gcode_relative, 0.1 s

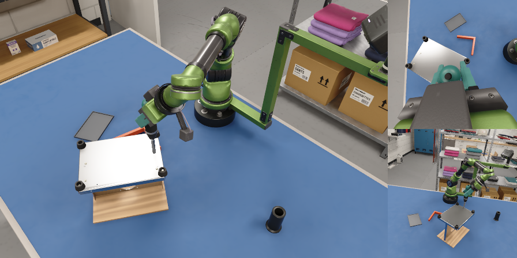R 404 116 330, 6 -62 -78, -99 -11 0, 36. Camera 737 625 913, -49 -49 -72, -72 70 1

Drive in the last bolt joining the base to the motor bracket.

G91 G1 X0.0 Y0.0 Z-0.6 A0.0 B0.0 C0.0 S0.0
